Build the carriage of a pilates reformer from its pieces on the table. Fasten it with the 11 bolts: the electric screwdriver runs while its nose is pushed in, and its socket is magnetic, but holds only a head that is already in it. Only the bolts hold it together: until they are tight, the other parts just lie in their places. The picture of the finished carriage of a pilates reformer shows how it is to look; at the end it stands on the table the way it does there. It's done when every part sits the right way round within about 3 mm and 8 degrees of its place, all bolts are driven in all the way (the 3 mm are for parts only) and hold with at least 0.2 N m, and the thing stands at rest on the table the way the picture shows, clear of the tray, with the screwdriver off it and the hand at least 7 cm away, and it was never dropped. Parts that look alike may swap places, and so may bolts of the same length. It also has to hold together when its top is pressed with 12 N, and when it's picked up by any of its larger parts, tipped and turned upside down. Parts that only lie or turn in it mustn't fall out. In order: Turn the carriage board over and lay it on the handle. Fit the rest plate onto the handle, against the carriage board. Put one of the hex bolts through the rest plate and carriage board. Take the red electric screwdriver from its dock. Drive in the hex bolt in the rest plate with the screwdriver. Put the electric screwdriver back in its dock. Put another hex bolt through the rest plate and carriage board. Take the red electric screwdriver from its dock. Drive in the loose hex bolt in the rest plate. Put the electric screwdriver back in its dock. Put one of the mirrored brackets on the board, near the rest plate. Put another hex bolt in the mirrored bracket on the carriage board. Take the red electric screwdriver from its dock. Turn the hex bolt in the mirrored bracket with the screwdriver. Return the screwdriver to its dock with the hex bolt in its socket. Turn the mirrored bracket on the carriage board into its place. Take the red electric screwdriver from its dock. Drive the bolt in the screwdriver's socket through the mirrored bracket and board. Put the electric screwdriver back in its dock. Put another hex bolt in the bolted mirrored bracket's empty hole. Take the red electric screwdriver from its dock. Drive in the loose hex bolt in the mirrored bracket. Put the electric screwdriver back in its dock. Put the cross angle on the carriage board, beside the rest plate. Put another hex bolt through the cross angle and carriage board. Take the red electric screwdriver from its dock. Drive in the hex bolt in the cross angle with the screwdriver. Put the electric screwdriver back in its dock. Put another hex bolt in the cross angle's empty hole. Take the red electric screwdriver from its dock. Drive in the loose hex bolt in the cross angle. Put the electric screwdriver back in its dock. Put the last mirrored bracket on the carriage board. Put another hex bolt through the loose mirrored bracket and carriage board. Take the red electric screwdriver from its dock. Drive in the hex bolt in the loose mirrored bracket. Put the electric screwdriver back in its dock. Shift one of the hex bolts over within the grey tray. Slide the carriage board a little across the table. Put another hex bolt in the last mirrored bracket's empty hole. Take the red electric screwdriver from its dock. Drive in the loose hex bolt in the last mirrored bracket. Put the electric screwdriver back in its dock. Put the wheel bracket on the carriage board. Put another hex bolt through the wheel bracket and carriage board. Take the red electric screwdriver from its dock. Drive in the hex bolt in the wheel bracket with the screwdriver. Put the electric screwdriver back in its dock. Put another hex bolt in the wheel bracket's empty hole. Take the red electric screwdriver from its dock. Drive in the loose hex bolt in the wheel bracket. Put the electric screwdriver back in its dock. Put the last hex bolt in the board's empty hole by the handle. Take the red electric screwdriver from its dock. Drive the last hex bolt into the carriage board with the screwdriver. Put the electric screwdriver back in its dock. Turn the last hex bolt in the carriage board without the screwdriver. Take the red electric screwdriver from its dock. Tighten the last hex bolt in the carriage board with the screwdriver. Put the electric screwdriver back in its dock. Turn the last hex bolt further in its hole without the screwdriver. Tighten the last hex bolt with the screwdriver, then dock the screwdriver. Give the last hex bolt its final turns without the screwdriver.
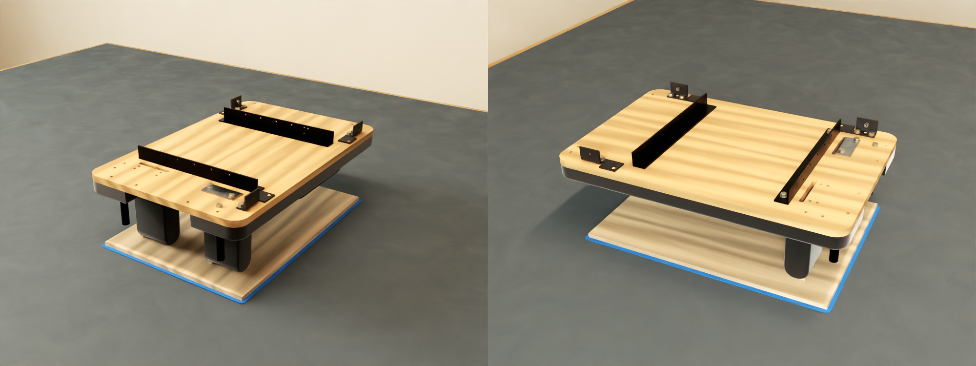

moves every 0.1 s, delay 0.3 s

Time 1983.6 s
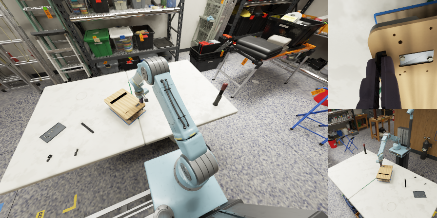C552 R457665400500600499437500422004e493562350

hold
hold
hold
hold
hold
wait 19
